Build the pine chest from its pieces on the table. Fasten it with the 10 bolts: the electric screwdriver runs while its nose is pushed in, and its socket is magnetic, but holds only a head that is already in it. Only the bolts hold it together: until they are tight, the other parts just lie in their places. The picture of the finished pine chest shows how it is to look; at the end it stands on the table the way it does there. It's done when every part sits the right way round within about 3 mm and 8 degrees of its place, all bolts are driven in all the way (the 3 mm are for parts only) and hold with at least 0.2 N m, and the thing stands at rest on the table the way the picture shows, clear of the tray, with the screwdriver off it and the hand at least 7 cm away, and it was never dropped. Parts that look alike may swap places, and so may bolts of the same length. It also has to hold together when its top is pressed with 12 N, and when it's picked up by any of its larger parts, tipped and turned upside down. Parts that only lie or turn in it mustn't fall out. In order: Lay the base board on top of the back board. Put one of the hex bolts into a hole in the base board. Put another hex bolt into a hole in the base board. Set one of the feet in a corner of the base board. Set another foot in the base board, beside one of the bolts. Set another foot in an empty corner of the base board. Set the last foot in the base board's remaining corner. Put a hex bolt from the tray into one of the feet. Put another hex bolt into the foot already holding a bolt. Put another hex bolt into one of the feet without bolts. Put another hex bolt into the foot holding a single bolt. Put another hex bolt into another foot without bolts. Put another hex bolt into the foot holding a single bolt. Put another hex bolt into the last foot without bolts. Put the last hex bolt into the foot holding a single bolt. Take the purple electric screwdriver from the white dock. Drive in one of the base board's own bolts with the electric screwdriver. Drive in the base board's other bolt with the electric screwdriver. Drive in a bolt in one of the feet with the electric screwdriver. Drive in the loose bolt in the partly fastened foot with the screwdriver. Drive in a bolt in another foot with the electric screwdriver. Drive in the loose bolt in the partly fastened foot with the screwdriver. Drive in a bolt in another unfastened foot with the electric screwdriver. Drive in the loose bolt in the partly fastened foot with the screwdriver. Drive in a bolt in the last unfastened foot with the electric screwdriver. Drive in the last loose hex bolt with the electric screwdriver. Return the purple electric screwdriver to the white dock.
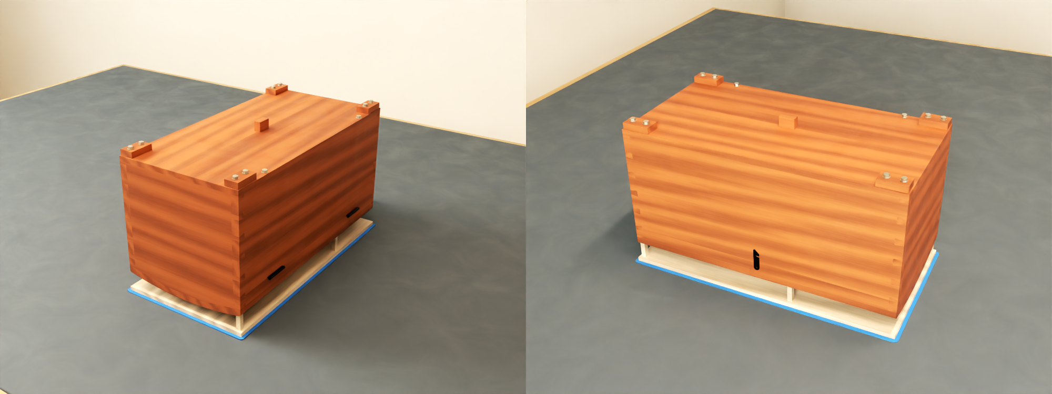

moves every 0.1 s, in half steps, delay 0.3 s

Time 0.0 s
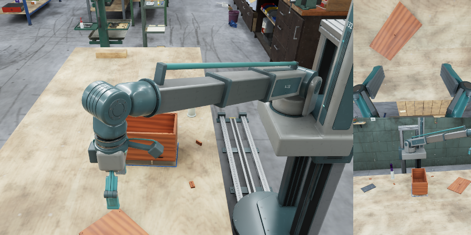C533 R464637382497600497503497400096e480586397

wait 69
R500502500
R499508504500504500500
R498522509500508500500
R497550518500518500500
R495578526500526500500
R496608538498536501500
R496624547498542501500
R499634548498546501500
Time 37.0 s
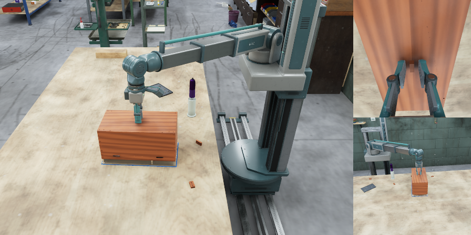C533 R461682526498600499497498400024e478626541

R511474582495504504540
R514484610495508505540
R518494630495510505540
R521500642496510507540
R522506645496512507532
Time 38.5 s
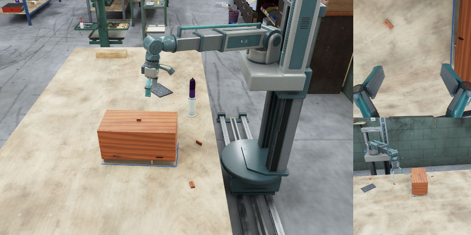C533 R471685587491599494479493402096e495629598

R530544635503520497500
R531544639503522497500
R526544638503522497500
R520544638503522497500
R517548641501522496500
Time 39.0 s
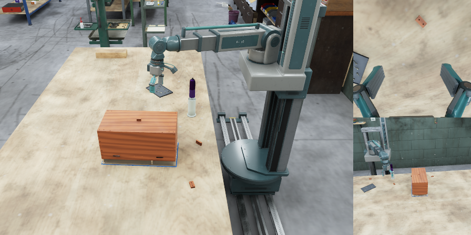C533 R476694613492600497467494406096e500637620

R515548643501524496500
R516546645501524496500
R517542641503524495500
R515536629503522495500
R513530604503520495500
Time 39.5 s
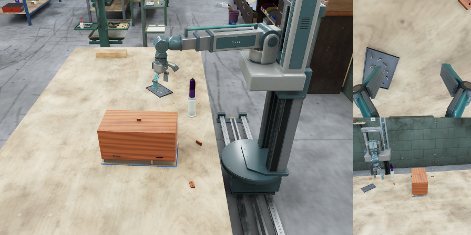C533 R480703640495600498453496412096e505644643

R512522571501514498500
R510514543
R506508523502504499500
R505504511
hold
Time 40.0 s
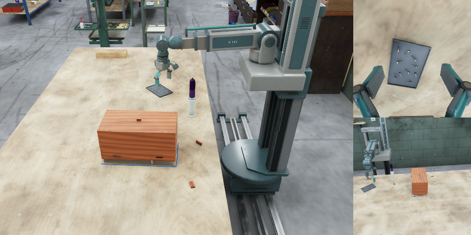C533 R483709661497600499442498419096e506650661

hold
hold
hold
hold
hold
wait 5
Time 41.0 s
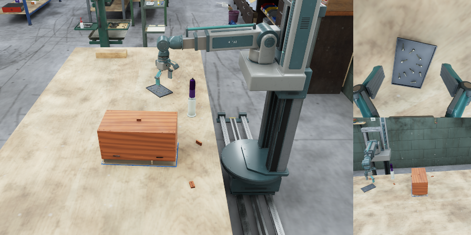C533 R484710663497600500441498419096e507651663

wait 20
R499500502500498500500
R499502502500492500460
R497502505498480501460
R496502507498462501460
R493504512498444501460
R492504517498430501460
R493506519498422501460
R493504521499418502468
R491504521499416502500
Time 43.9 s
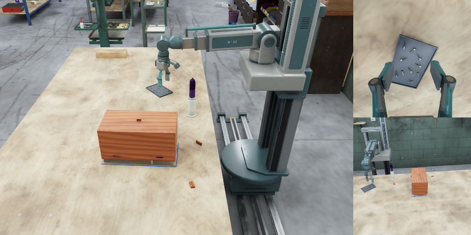C533 R483710664497600499455498411058e507651665

R489504522499416502500
R489504522499416502500
R489504522499414502500
R491504521499414502500
R491504521499414502500
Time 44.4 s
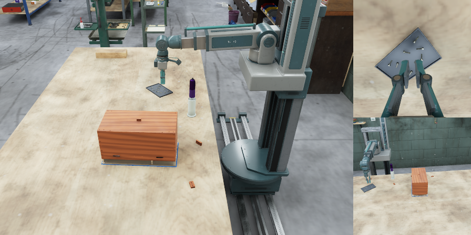C533 R481711669497600497507497400011e505652668

R491504521499416502500
R491504521499416502500
R491504519499414502500
R490506517499414502500
R490504517499414502500
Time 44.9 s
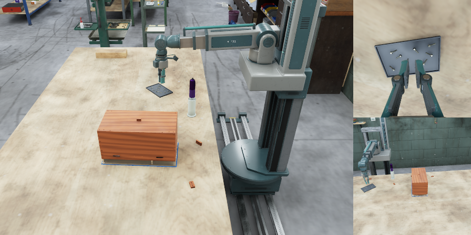C533 R479712673498600495559498419011e504652672

R491504519499414504500
R491504519499416504500
R491504519499416504500
R491504519499416504500
R489504520501414504500
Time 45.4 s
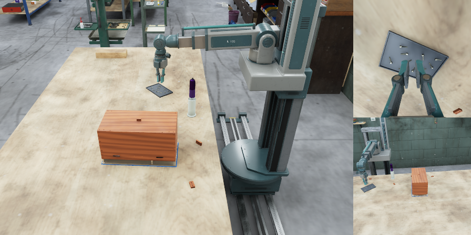C533 R477713676499600494593499464011e502653675

R489504520501414504500
R489504520502414506500
R491504519500414506500
R491504521500416506500
R491504519499420504500
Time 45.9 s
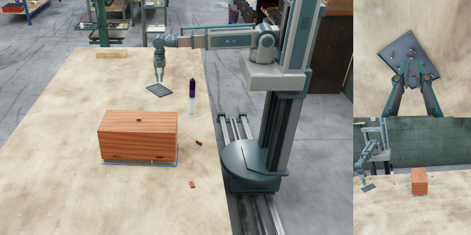C533 R474714679500600495598501519011e501654679

R492506517501426504500
R493504512501438504500
R496502509501456504500
R498502507501472502500
hold
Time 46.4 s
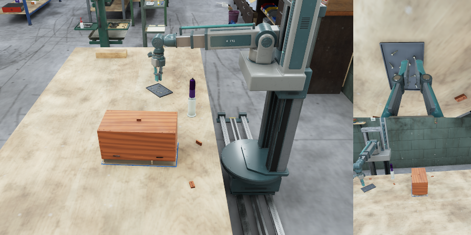C533 R473714682499600495574504568011e500655682

hold
R500500500
hold
hold
hold
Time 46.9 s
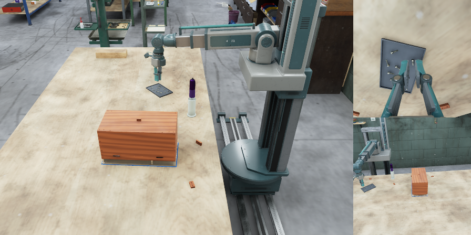C533 R472715684499600496558504581011e499655683

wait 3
R500506500
R499516498500502500500
R499532498
R499544498500504500500
R499548498
R498542499
R498530499
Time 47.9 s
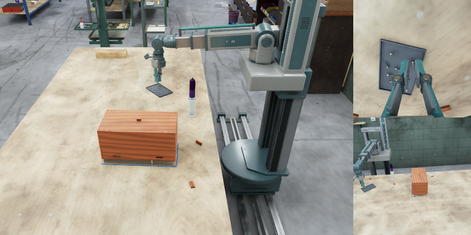C533 R472717683499600496559504581011e499657683

R498518499
R500510500
R502504501
hold
R502502501500500500489
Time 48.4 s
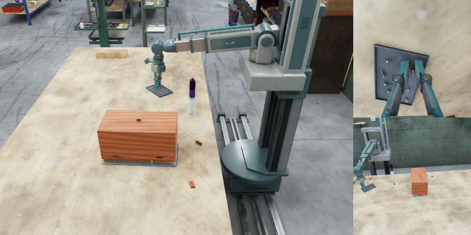C533 R472724683499600496560504580011e499663683

hold
hold
hold
hold
hold
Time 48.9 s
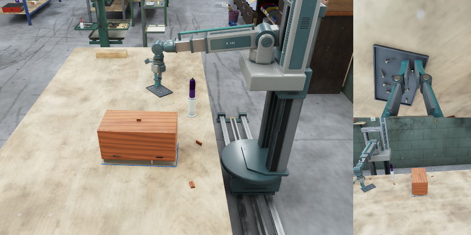C533 R472724683499600496560504580007e499663683

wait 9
R500500500
R500498500
R500490500
R499478498
R498468484504498501500
R494460464508496500500
R490456436513492503500
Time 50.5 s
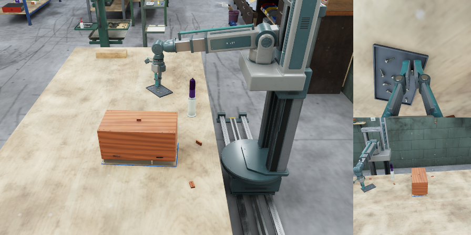C533 R472724683499600496560504580006e499663683

R483454409518488503500
R479454388522484506500
R473454375525484508500
R472456369526484509500
R471456367524484512500
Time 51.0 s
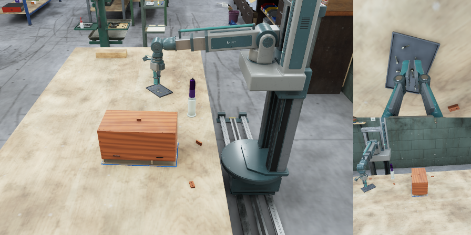C533 R470716674497600503556499583006e499657674

R471456367524484512500
R469454366523486514500
R468454364523488516500
R467454362521488517500
R469454361520488519500
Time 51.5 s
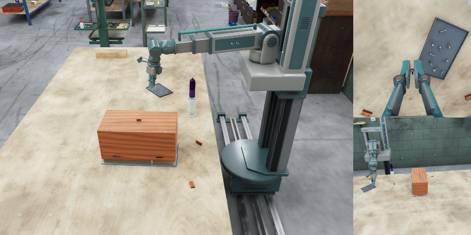C533 R465707649490598519547488587006e497650646

R469452361520490519500
R470450363519492522500
R472452363519492522500
R474450364517492522500
R476448363517494522500
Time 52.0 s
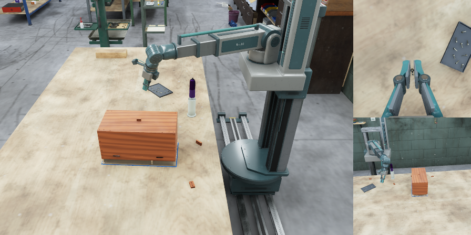C533 R458698622477592532543480588006e496645618

R476446363515494523500
R474448364513496525500
R472450363513496525500
R470452363512496528500
R471454361512498528500
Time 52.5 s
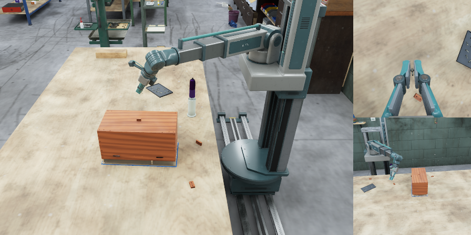C533 R453688596463584540542477588006e497641590

R474456362512498528500
R476456363510498528500
R478456363510498528500
R476462363511500532500
R476470361512502534500
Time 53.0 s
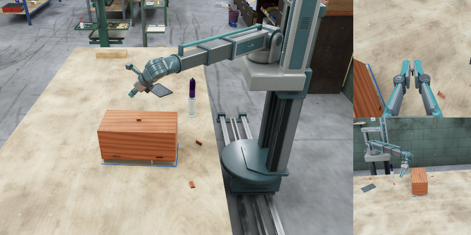C533 R447679570448572546545477586006e498639563

R473480360513502538500
R473490360514504542500
R473494360513504546500
R475498358514502548500
R475502358512500549500
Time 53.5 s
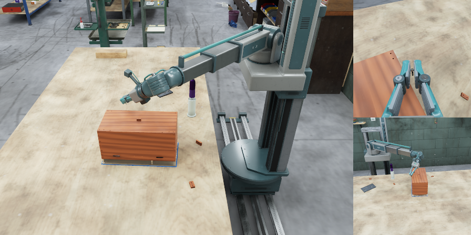C533 R442672544435556552550481584006e498641536

R474506362510500549500
R475512382508498543500
R480516406506498536500
R487520437505498524500
R494524464
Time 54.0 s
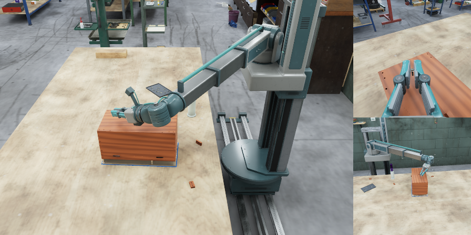C533 R437671517423529556556491582006e498654508

R497522482
R498518492
R499512496
hold
hold
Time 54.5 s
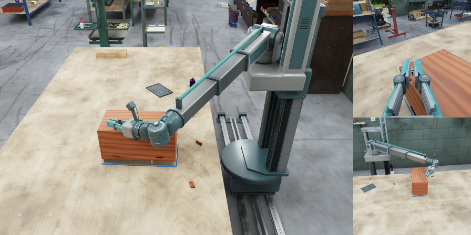C533 R435675507419517556557496582006e497665496

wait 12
R499500498501500502500
R496500495501500504500
hold
hold
hold
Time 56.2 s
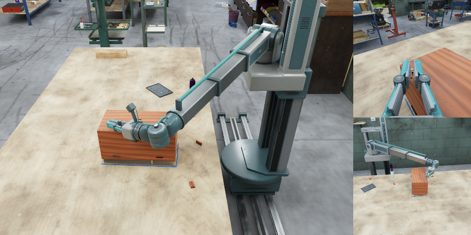C533 R435676506419517556556496582006e497666495

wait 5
R500506500
R500512500
R500518500
R500520500
R500520500
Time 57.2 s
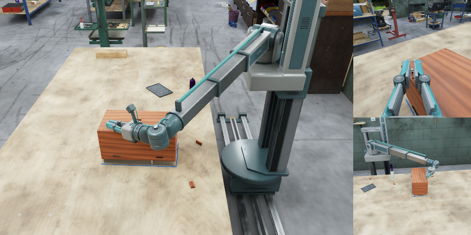C533 R434676506419515556557497582006e497667494

R500516500
hold
hold
hold
hold
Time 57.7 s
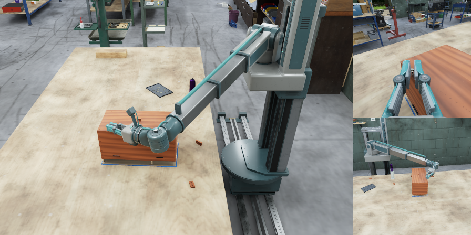C533 R434680506419515556557497582006e496670494

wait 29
R502500499500500500514
R502500499500500500506
hold
hold
hold
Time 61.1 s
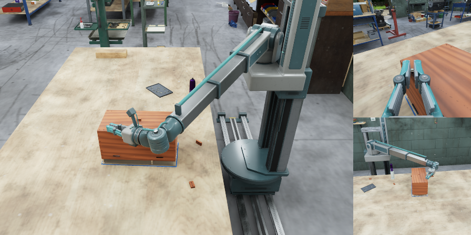C533 R434680506419515556557497582007e496670494

hold
hold
R498498501
R500492500
R500480500
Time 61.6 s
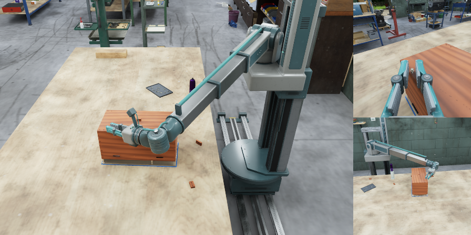C533 R435680506419515556557497582012e497670494

R500468500
R500450500
R500440500
R499444498
R499458498
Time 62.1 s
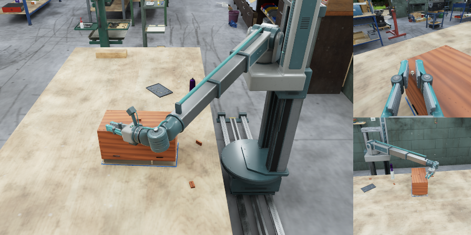C533 R434678506419515556557497582012e497669494

R499474498
R498482499
hold
hold
hold
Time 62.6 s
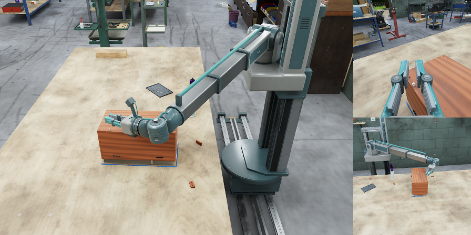C533 R434669506419515556557497582012e497660494

hold
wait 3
B500506500
B500514500
B500517500
hold
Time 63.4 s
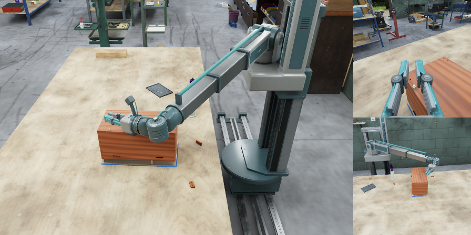C533 R434668505419515556557497582012e496659494

hold
hold
hold
hold
hold
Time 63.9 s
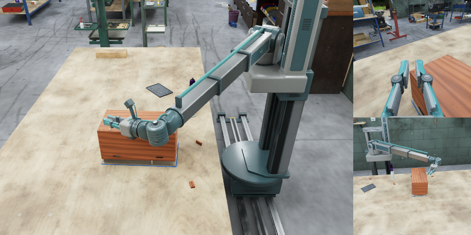C533 R434668501419515556557497582012e496659489

hold
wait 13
R501500502498500501500
R503500510494502500500
R507502525485504500503
R513502553471508500500
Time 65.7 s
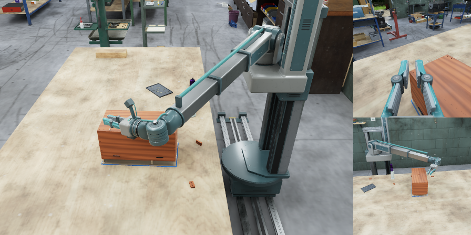C533 R434668501419515556557497582012e496659489

R521502581456512500500
R524504608442518500495
R529506625431524499500
R530504631427528500500
R531504633425532500506
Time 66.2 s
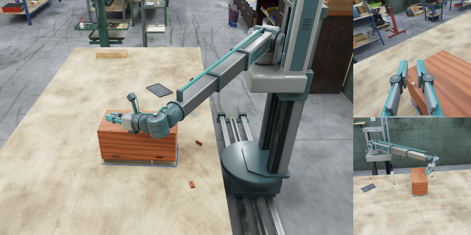C533 R436668509421524557560510579015e497656495

R530506631427536500500
R530510629429538499500
R532516630435540499500
R535520631442540500500
R535526633448540498500
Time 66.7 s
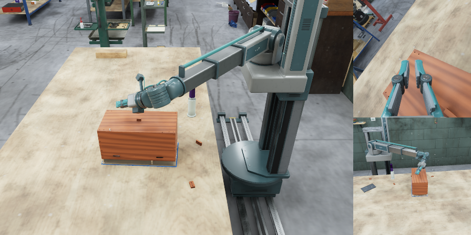C533 R441669532430548553571540557011e499644520

R533532634453540496500
R536534635458542497500
R538534635460542497500
R536534637460544497500
R533534638460546497500
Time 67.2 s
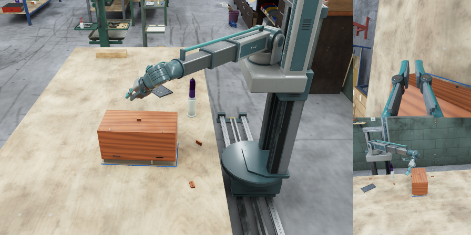C533 R448674560445570545582555514011e499637546

R529534639462548496500
R527536640464550498500
R531540639464550498500
R533544638464552498500
R534544636464554498500
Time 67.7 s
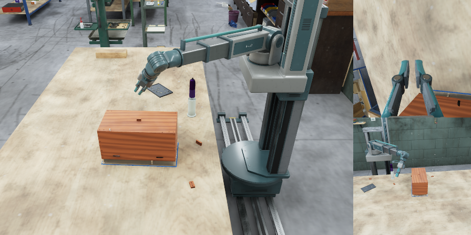C533 R455680584458581540582553479011e499636574

R533544634465556495500
R532542636465558495500
R532540636467560495500
R533536638468562497500
R531534639470564496500
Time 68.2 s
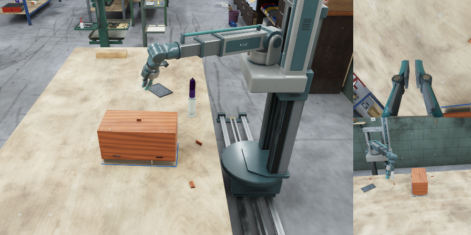C533 R462690613473592530566540437011e499638601

R530536637470566496500
R528540636469568494500
R528542636469570494500
R528540636469570494500
R531538639469570494500
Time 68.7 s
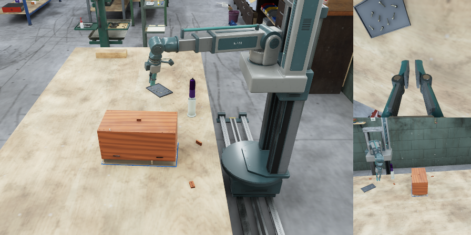C533 R468697640485597518534522408011e499641630

R531536634472570495500
R530538622474564495500
R526542601480556495500
R519548569484540496500
R512546542491526498500
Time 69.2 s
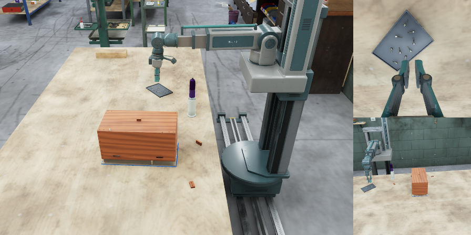C533 R474705666494600501489501401011e500646660

R506534521
R504522507
R502512501
hold
R500504500
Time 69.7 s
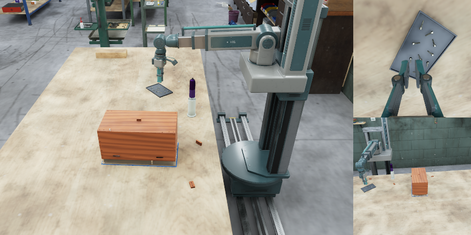C533 R478713677495600494467492406011e503653676

hold
hold
hold
hold
hold
hold
